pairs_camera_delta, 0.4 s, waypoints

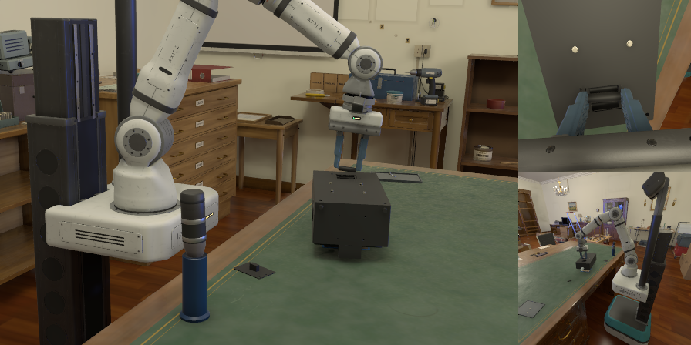R 198 -20 1412, -13 96 24, -99 -14 4, 38. Base. Camera 461, 3 -97 -24

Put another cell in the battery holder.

position x=-1 y=+5 z=+2 grip=-11 | base forward=+0 left=+0 turn_left=+0.0
